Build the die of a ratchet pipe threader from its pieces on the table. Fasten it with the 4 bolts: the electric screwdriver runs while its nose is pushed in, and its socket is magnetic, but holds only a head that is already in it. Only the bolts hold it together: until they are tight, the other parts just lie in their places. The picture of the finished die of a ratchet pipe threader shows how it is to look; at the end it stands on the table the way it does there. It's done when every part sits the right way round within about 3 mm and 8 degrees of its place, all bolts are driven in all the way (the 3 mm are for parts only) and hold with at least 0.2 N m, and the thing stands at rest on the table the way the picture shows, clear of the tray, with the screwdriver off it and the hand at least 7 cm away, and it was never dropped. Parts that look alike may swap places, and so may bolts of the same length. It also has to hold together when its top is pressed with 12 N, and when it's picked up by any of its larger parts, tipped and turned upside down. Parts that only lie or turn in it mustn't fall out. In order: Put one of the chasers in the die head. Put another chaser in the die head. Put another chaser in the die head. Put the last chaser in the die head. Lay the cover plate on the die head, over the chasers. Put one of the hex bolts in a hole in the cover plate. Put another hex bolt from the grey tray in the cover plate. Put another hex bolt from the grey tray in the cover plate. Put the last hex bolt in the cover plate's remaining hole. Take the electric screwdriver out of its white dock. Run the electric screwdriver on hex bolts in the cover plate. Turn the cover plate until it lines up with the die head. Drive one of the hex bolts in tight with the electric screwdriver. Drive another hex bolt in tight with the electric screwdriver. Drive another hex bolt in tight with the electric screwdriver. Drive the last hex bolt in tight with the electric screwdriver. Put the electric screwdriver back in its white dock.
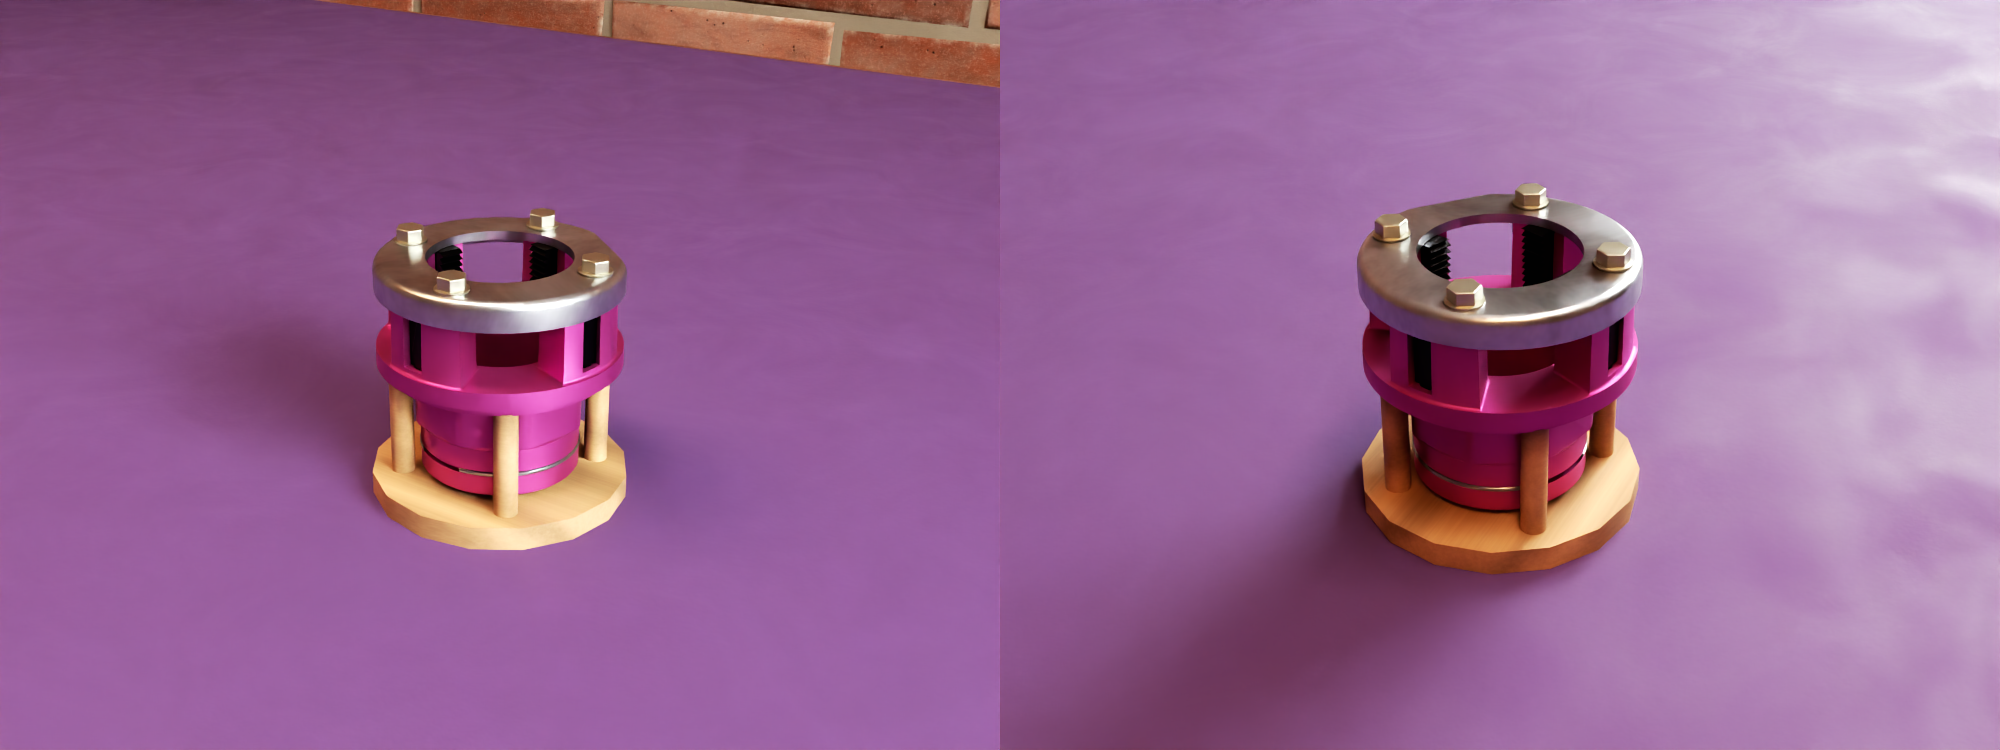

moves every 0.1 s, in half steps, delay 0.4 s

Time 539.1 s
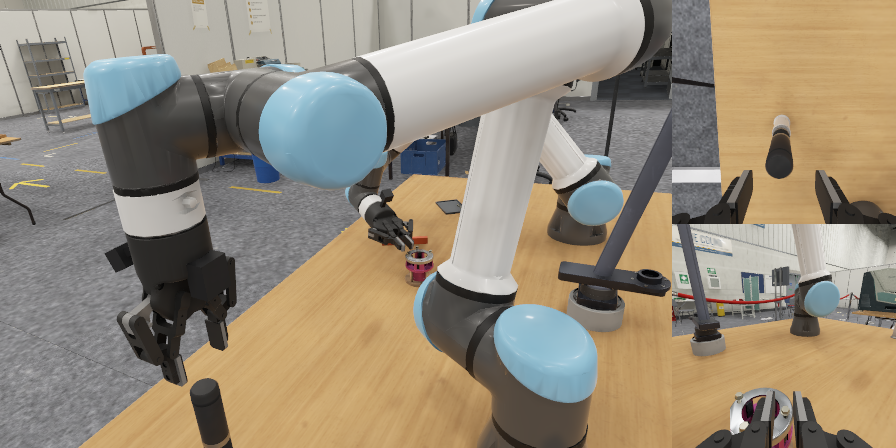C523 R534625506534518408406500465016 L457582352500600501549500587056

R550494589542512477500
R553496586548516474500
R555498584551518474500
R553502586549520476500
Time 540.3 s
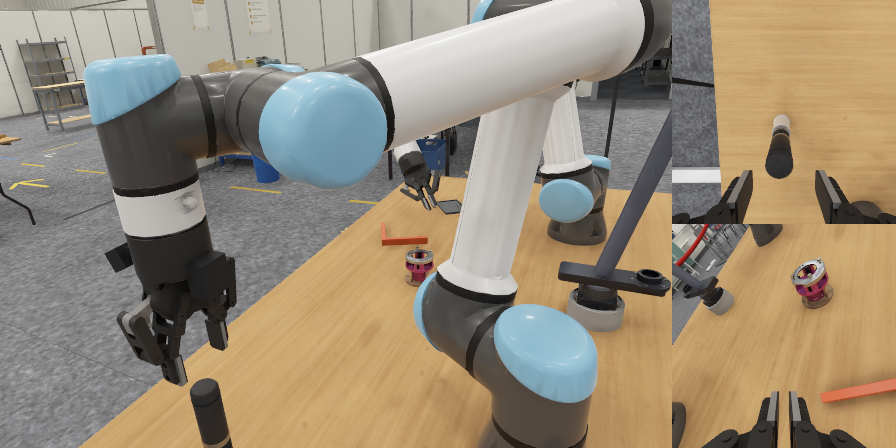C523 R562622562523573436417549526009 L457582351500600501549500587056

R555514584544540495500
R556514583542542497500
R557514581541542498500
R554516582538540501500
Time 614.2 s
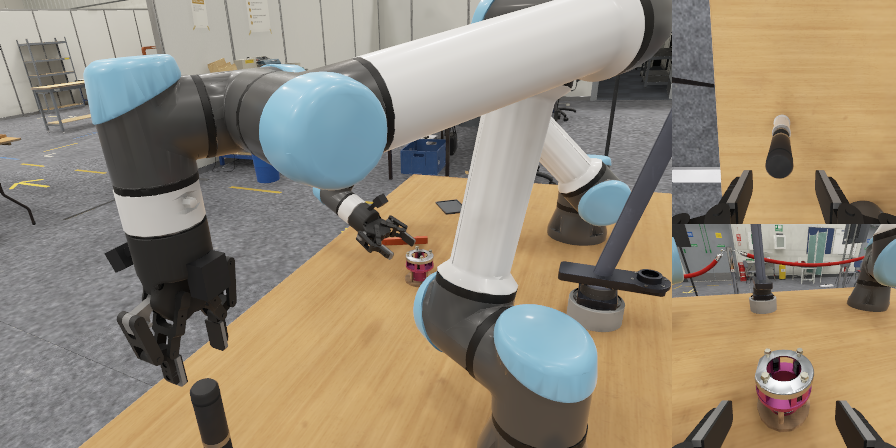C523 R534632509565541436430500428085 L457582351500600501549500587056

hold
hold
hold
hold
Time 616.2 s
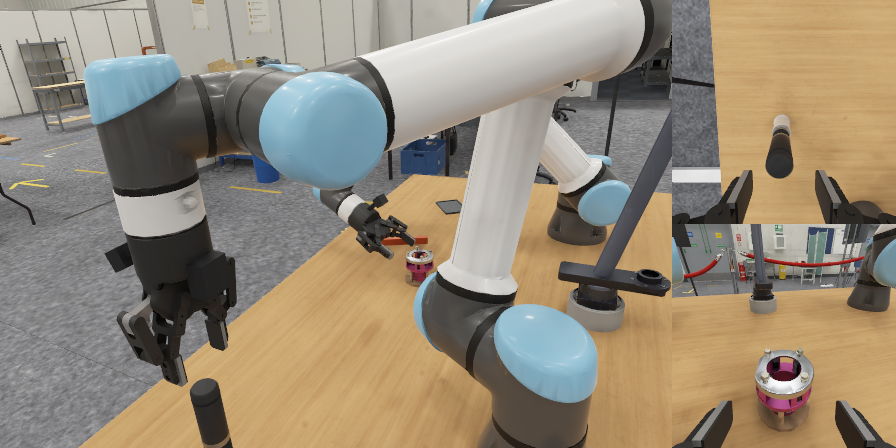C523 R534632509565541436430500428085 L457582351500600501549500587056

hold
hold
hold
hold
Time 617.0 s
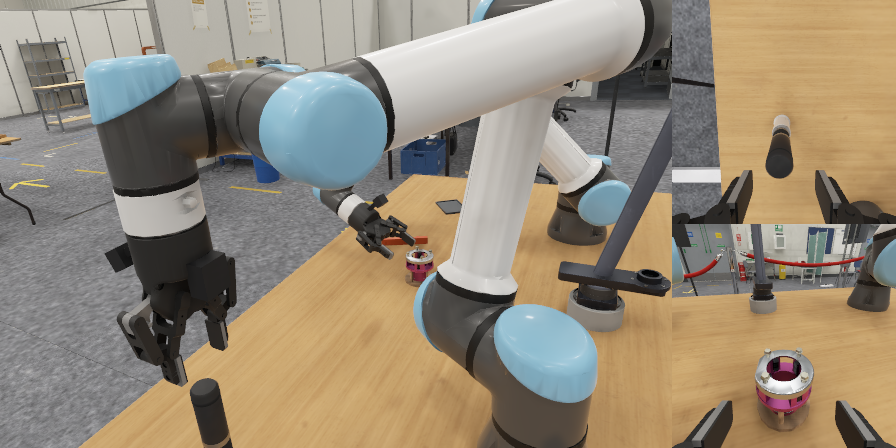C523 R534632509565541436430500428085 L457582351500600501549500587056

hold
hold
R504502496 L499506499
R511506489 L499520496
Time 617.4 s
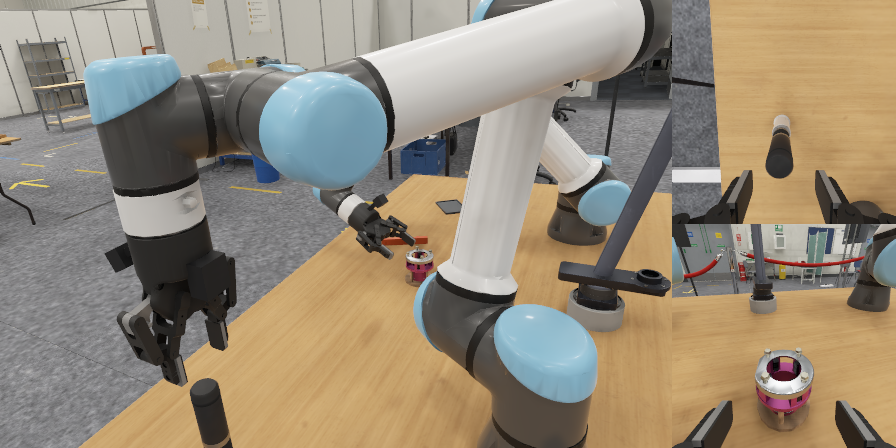C523 R534632509565541436430500428085 L457582351500600501549500587056

R517510483 L500540494
R522514480500498500500 L499556493
R524516479500496500500 L497562494
R524516476500496500500 L499558499
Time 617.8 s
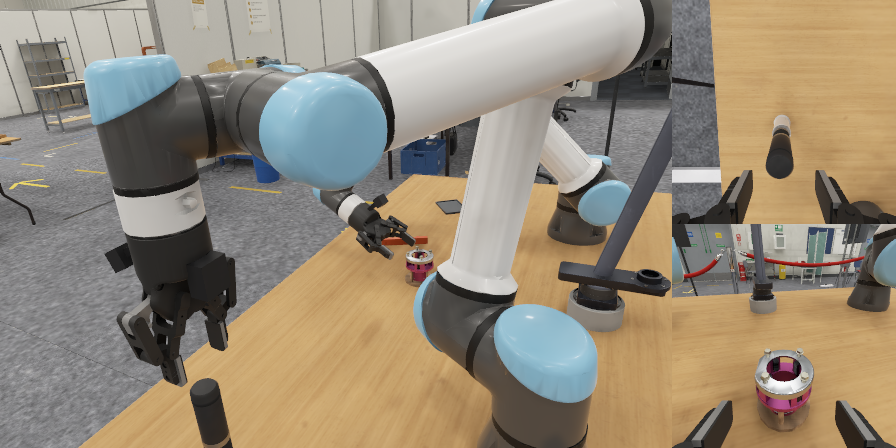C523 R534633509565541436430500428085 L457583351499600500549500587056

R520514477 L500546500499500501490
R517510483 L501534499
R511506489 L501524499
hold
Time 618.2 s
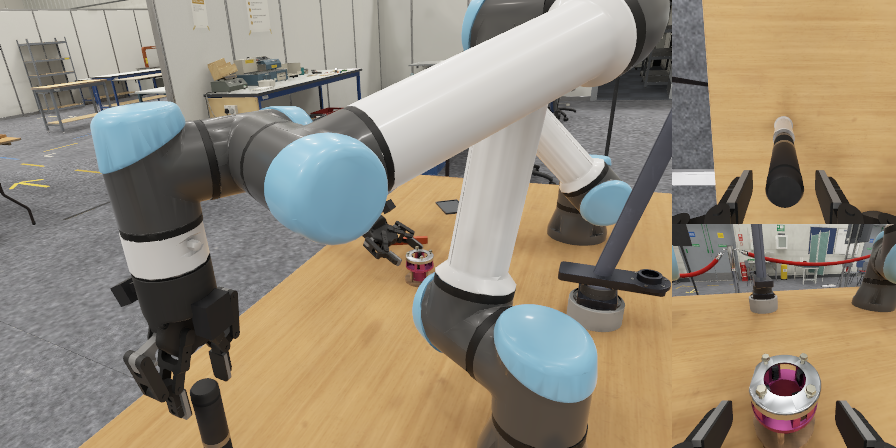C523 R539636504567541438432500427085 L457595350500600501549499587056

L500502500
hold
R500500500500500500460 L500500500500500500460
R500500500500500500460 L500500500500500500460
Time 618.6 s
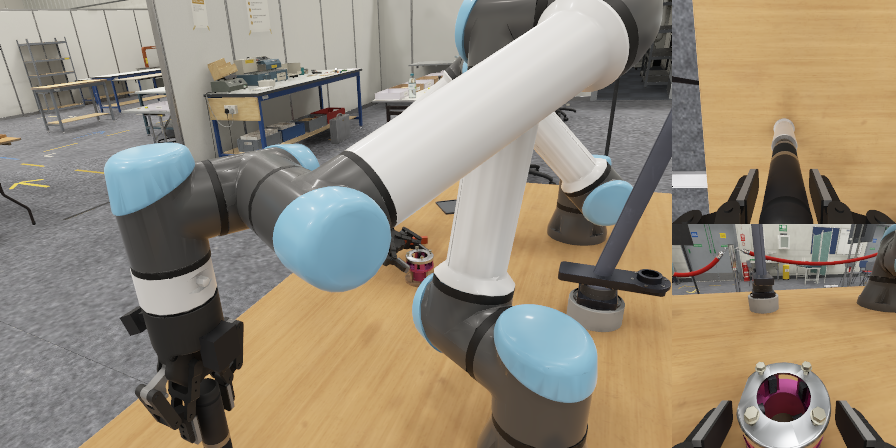C523 R542638501567541438432500427085 L457602350500600500549500587046

R500500500500500500460 L500500500500500500460
R500500500500500500490
R500500500500500500490
R500500500500500500490
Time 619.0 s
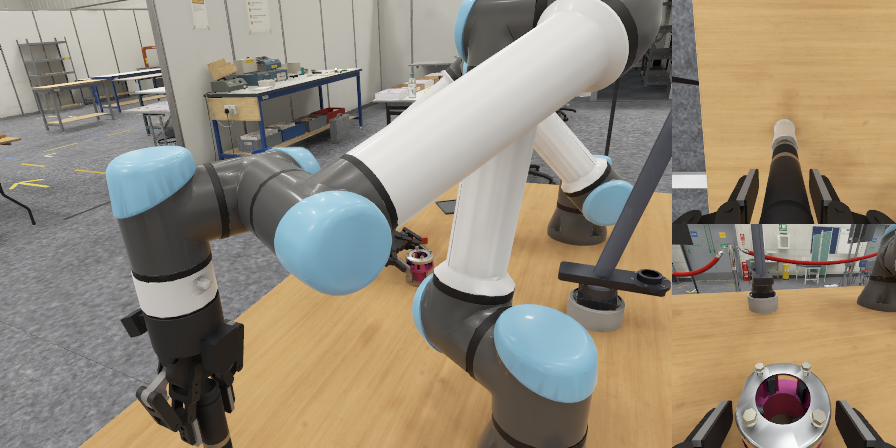C523 R542638501567541438432500427073 L457602350500600500549500587032

hold
hold
hold
hold
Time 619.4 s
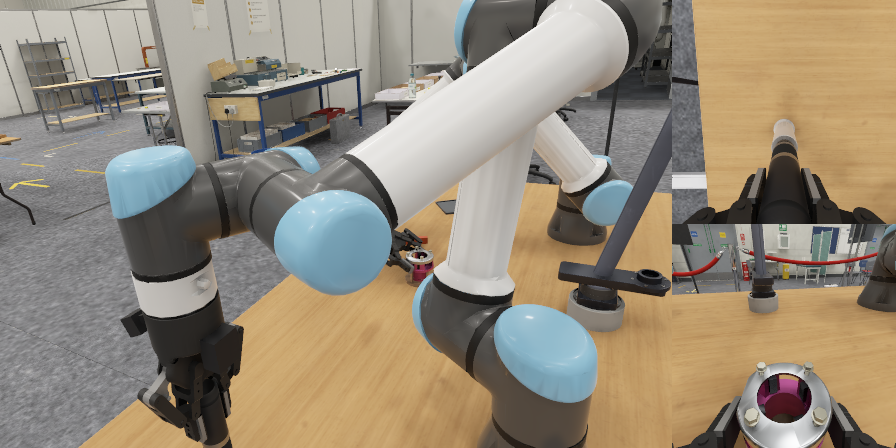C523 R542638501567541438432500427067 L457602350500600501549500587032

hold
hold
hold
hold
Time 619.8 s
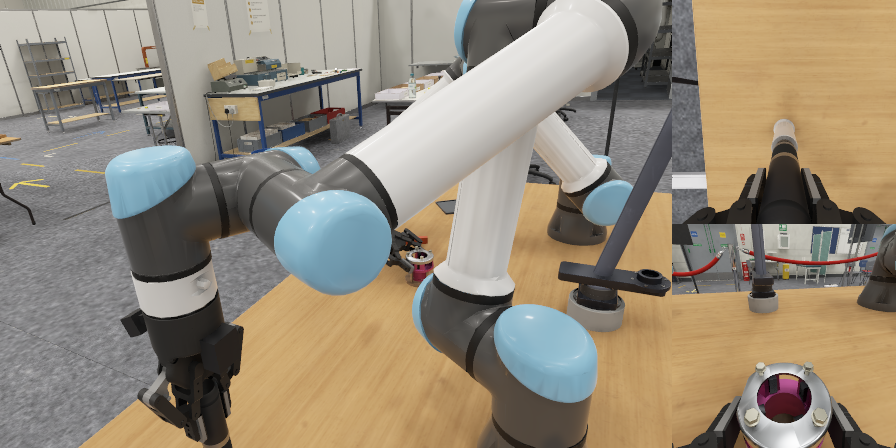C523 R542638501567541438432500427067 L457602350500600501549500587032

hold
hold
hold
hold
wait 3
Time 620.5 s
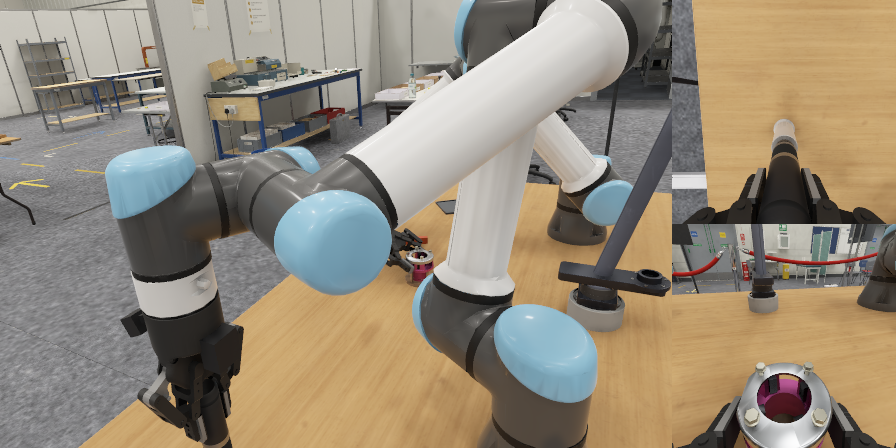C523 R542638501567541438432500427067 L457602350500600501549500587032

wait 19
L500498500
L500490500
L501478501
L500456500
L500436500
L499422501
L497418503
L497414503
L500412506
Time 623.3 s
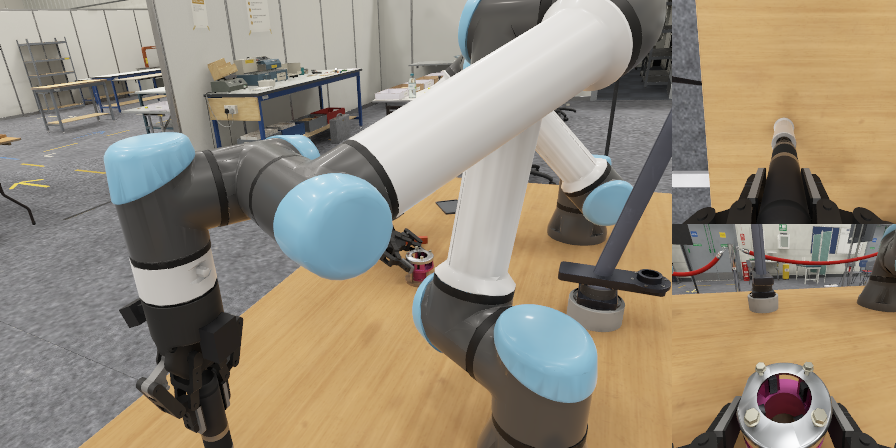C523 R542638501567541438432500427067 L457595350499600500549500587032

L514420525
L527432549
L539450569
L547468580
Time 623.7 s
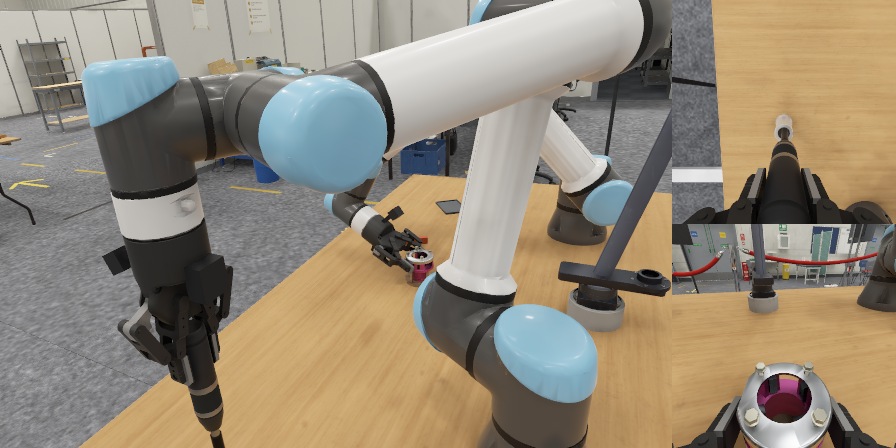C523 R542638501567541438432500427067 L457577351499600500549500587032

L553482589
L555488590
L555490587
L553492586
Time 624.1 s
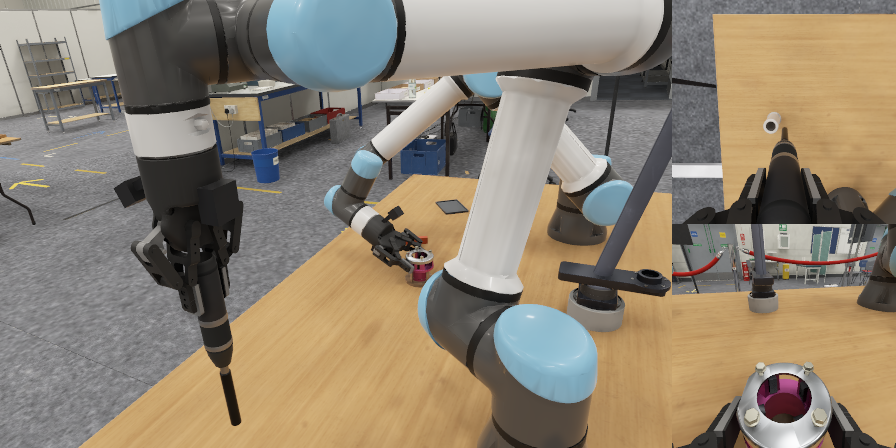C523 R542638501567541438432500427067 L463564363499600500549501587032

L553494589
L553496589
L550498589
L549500587
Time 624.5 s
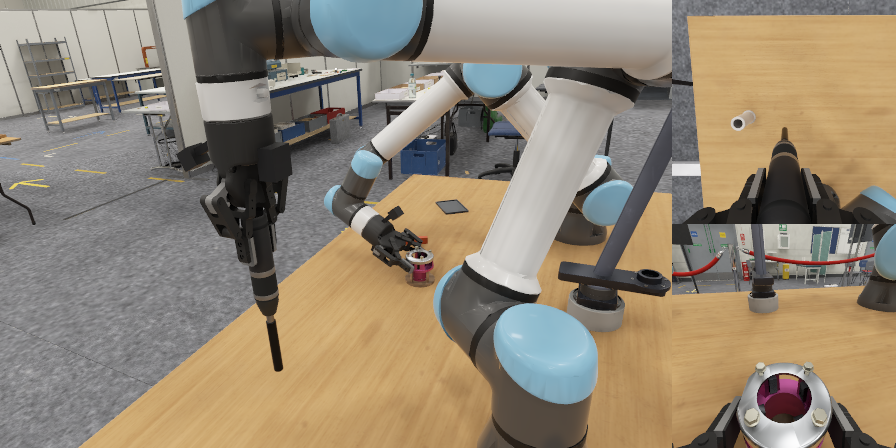C523 R542638501567541438432500427067 L475562382499600500549501587032

L550504589
L553506589
L553504589
L553502589
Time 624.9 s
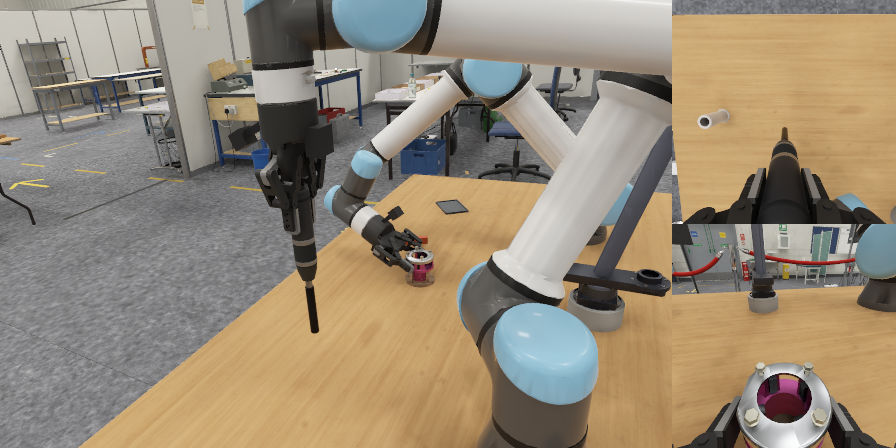C523 R542638501567541438432500427067 L487562402500600499549501587032

L552504590
L549506590
L550508591
L553508591
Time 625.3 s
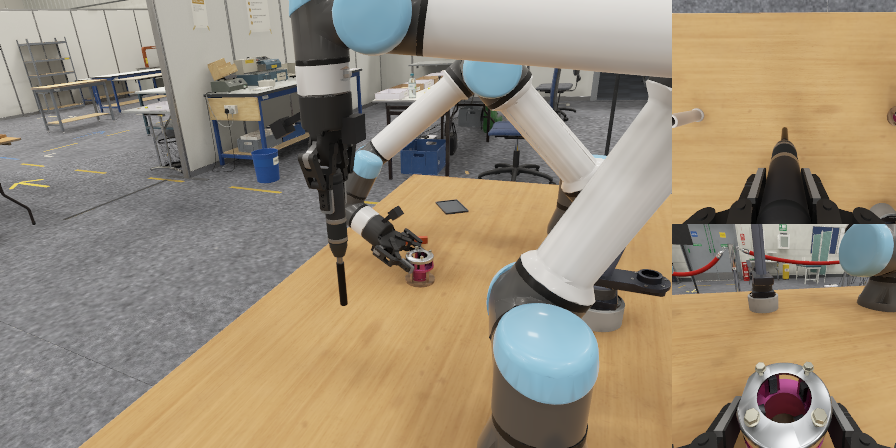C523 R542638501567541438432500427067 L499563421500600499549501587032

L552508590
L553508589
L552510587
L549512584
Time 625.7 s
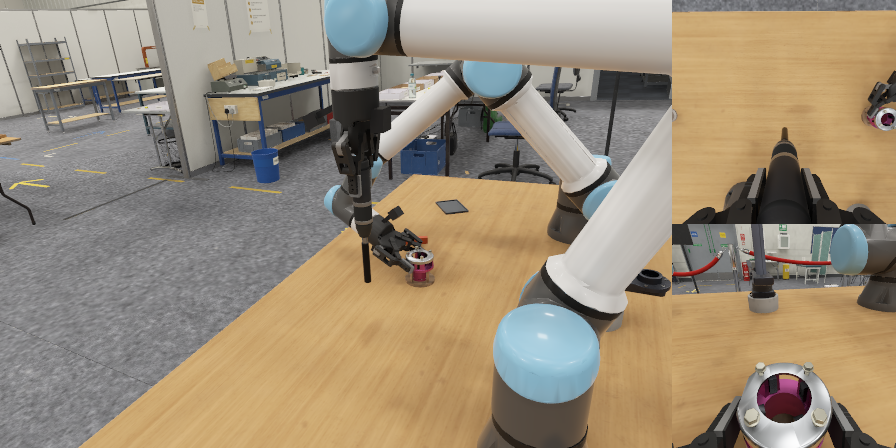C523 R542638501567541438432500427067 L510564441500600499549501587032

L547516583
L547520586
L549524587
L552526587
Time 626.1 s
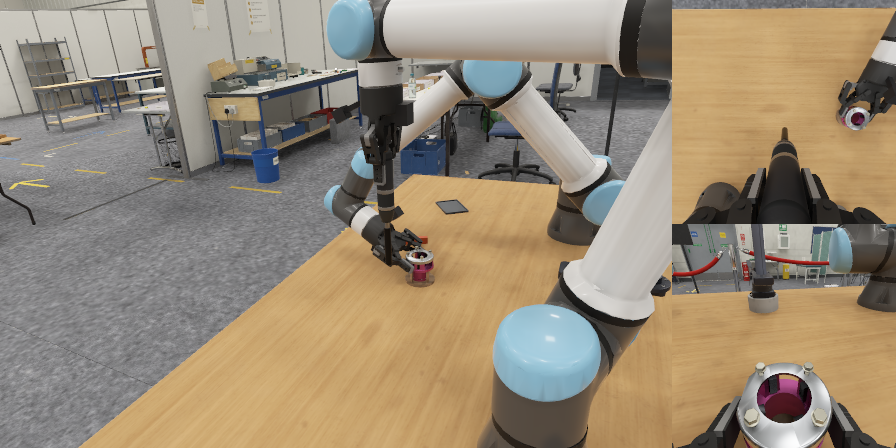C523 R542638501567541438432500427067 L521567460499600499549501587032

L549526582
L540526568
L532526553
L523526537
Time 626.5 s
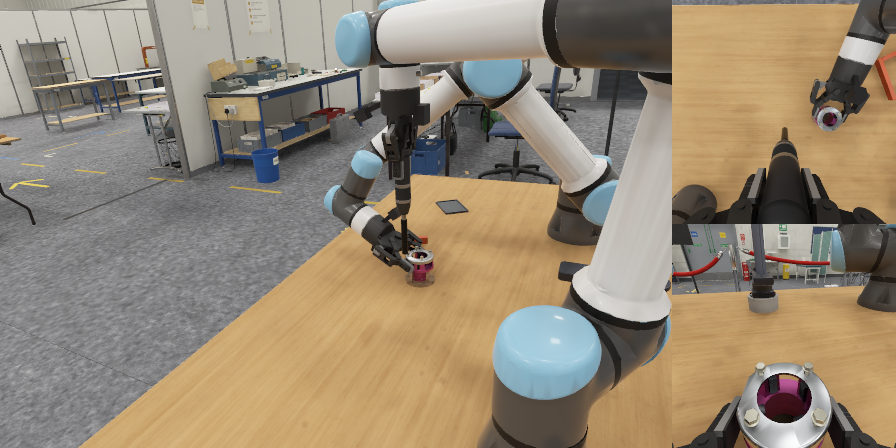C523 R542638501567541438432500427067 L532571478500600499549501587032

L513524524
L507522515
L501512507
hold
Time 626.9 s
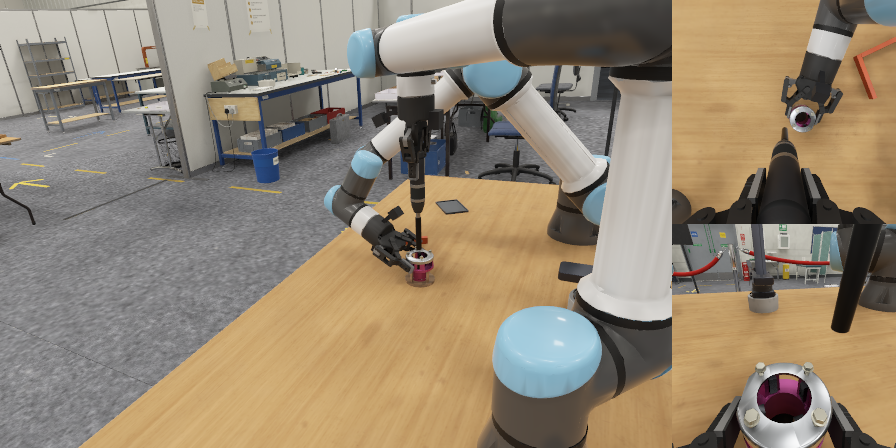C523 R542638501567541438432500427067 L541577491500600499549501587032

hold
L500498500
hold
hold
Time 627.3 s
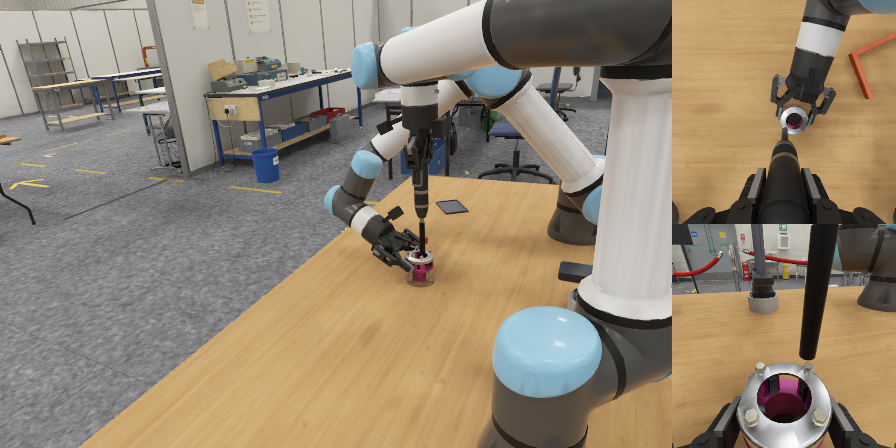C523 R542638501567541438432500427067 L542581494500600499549501587032

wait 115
L500500500
L499502499501500501500
L497504500
L499504499
L500504500
L500502500
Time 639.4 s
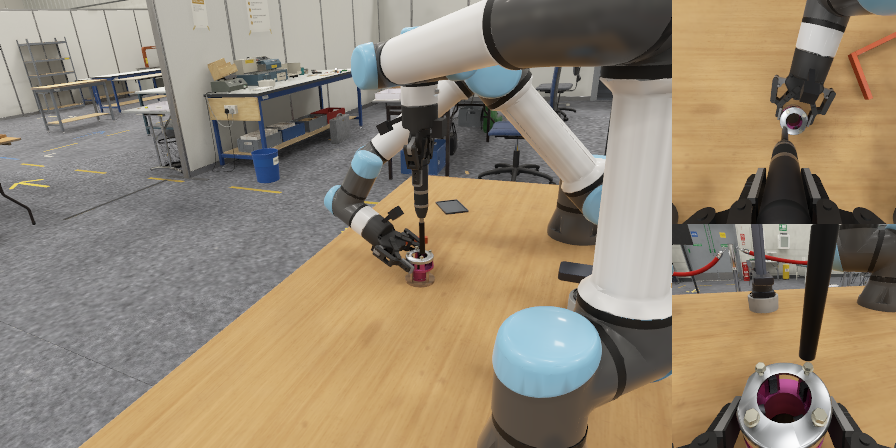C523 R542638501567541438432500427067 L542581494500600500549500587032

L500504500
L500504500
L500502500
L500504500
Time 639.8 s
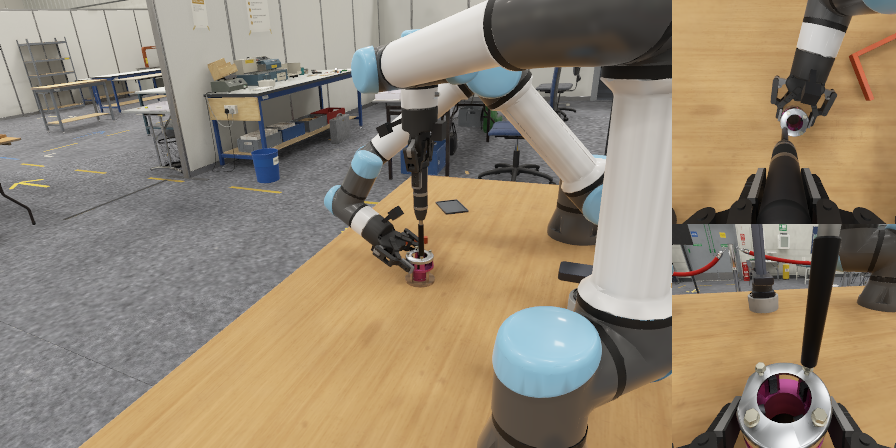C523 R542638501567541438432500427067 L542583494499600500549500587032

L500506500
hold
L500506500
hold
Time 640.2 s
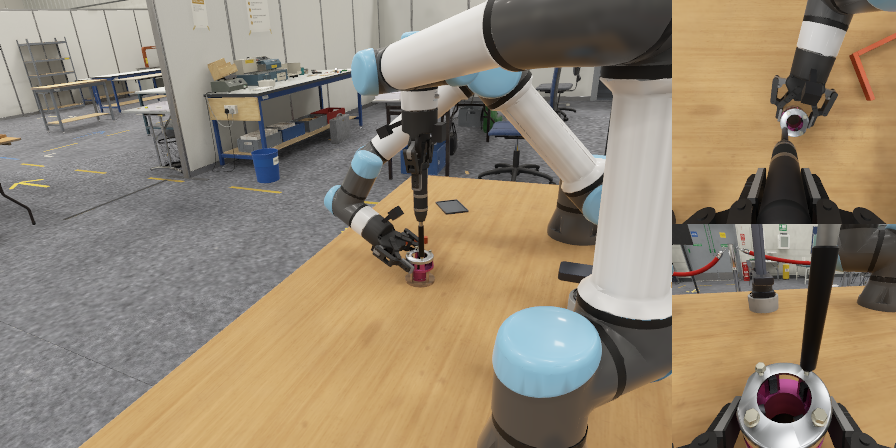C523 R542638501567541438432500427067 L542583494499600500549500587032

L500506500
L500506500
hold
L499508499
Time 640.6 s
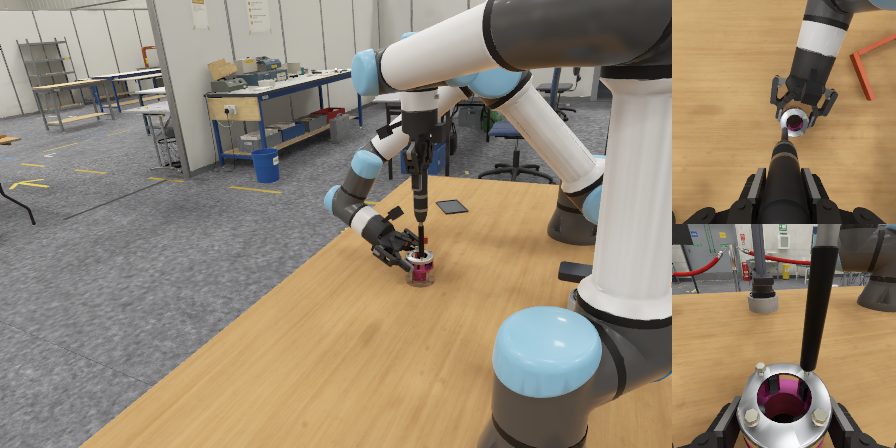C523 R542638501567541438432500427067 L542584494499600500549500587032

hold
hold
hold
L499506504
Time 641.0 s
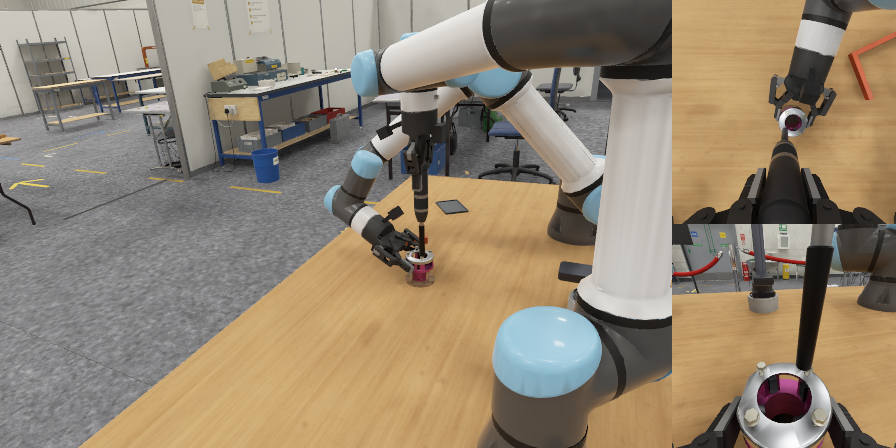C523 R542638501567541438432500427067 L542584494501600501549499587032

hold
hold
hold
L499504504
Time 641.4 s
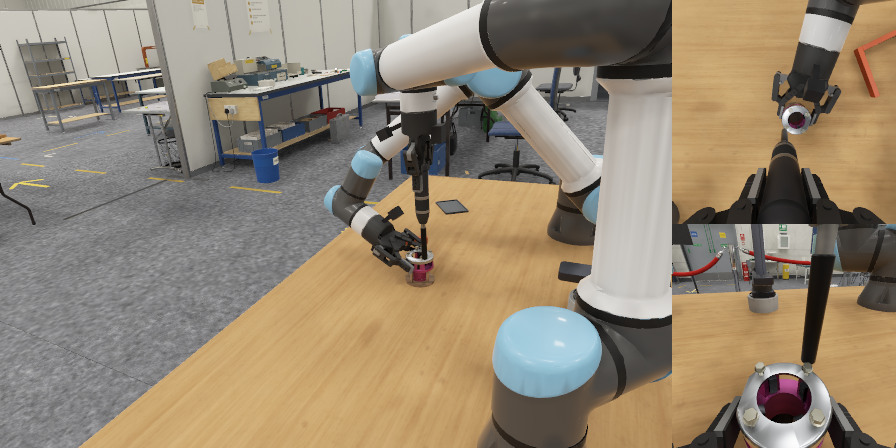C523 R542638501567541438432500427067 L542584494501600497549502587032

L499504504
L499506504
hold
hold
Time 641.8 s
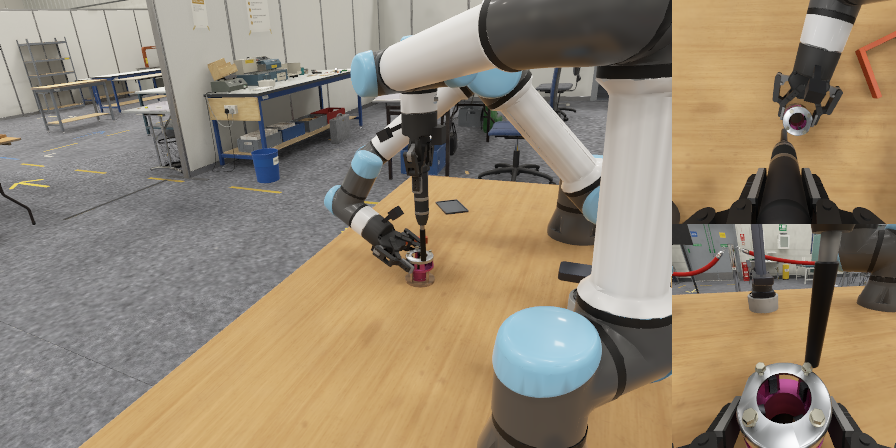C523 R542638501567541438432500427067 L542585494500600497549503587032

L500506503
hold
hold
L501506504
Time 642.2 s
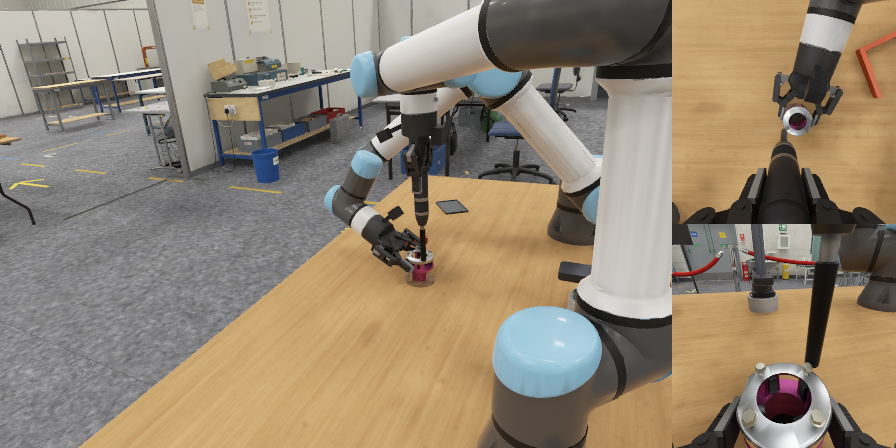C523 R542638501567541438432500427067 L542585494500600497549503587032

hold
hold
L504504499
L503508500
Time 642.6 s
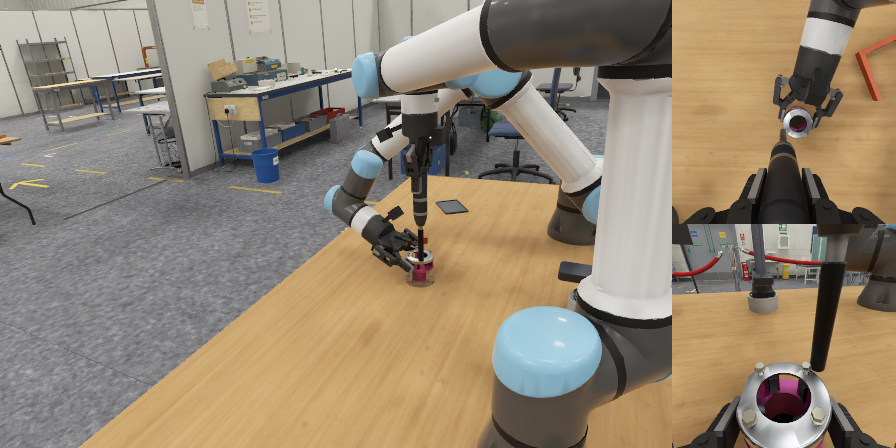C523 R542638501567541438432500427067 L541585494497600499549502587032

hold
L503506500
hold
hold
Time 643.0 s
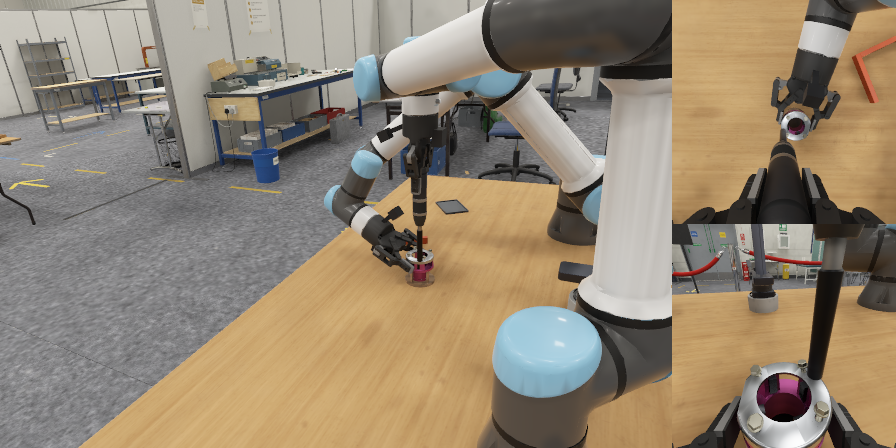C523 R542638501567541438432500427067 L541586494497600500549501587032

L503508497
hold
L503508497
L503508497
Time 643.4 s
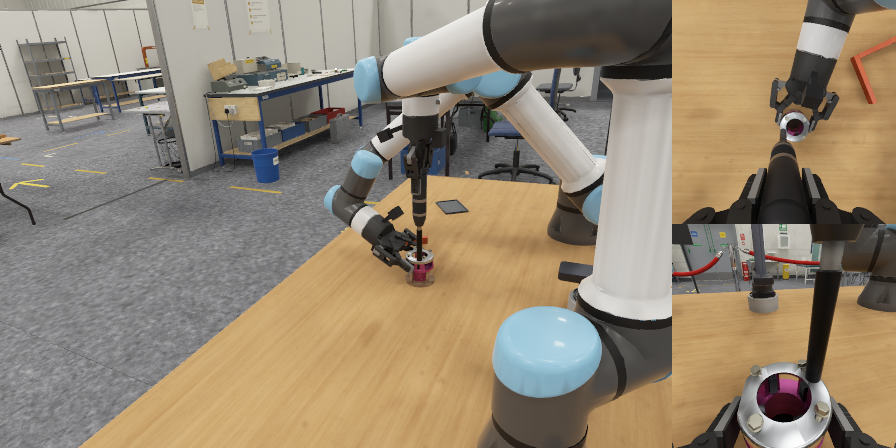C523 R542638501567541438432500427067 L541586494497600502549500587032

hold
hold
hold
L503508497
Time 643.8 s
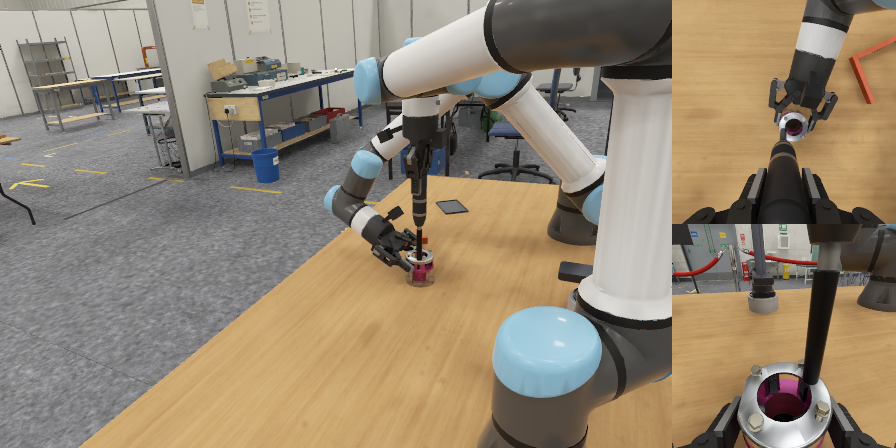C523 R542638501567541438432500427067 L542586494498600502549499587032

hold
hold
hold
hold
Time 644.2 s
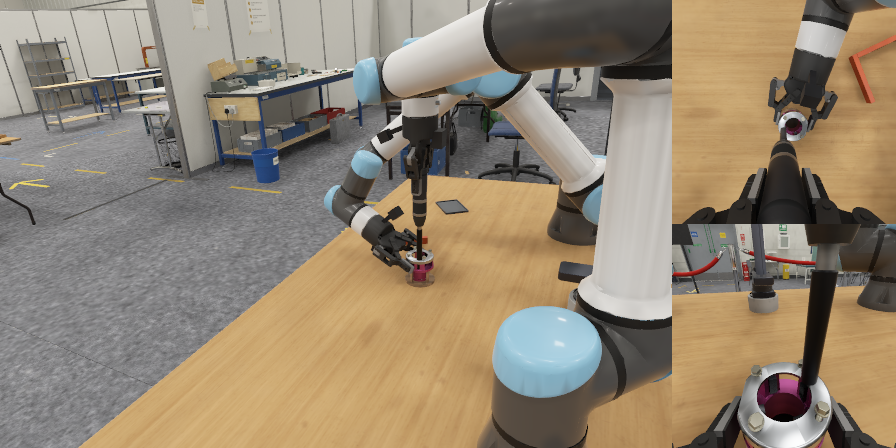C523 R542638501567541438432500427067 L542586494498600502549499587032

hold
hold
hold
L500508497
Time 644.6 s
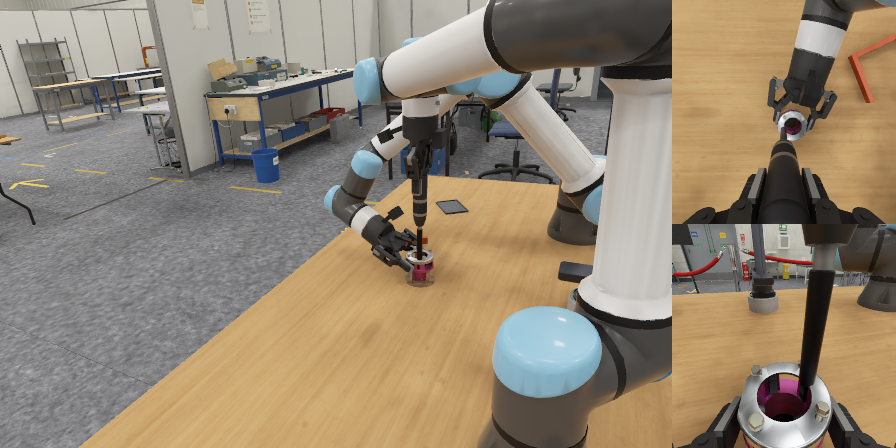C523 R542638501567541438432500427067 L542586495499600502549499587032

hold
hold
hold
hold
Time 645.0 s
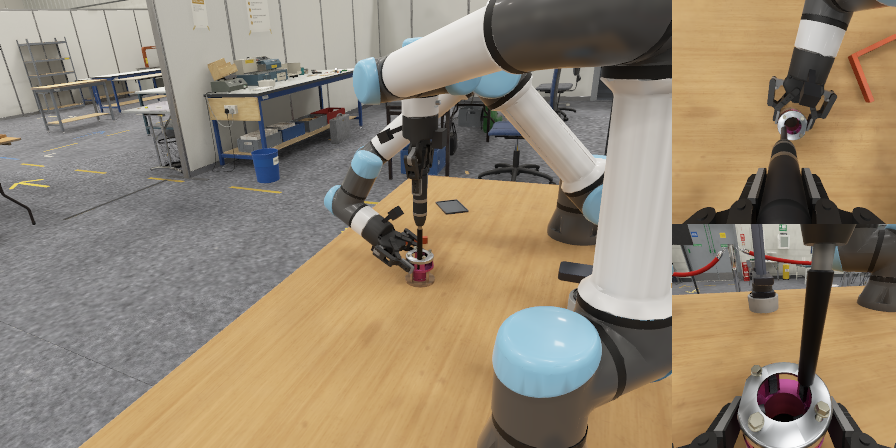C523 R542638501567541438432500427067 L542586495499600502549499587032

hold
L500510497
hold
hold
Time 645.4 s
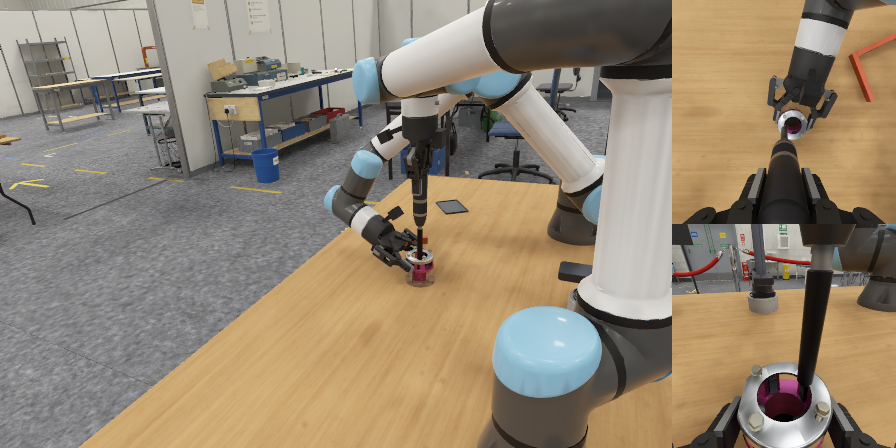C523 R542638501567541438432500427067 L542586494499600502549499587032

L500506497
L500508497
hold
hold
